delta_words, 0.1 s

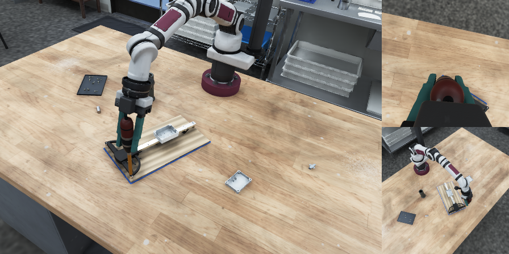R -123 530 526, -15 93 -32, -92 -1 40, 32. Camera 1448, 5 66 75, 100 -8 0

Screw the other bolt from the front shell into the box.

R right 2 away 2 cw 2 close 32
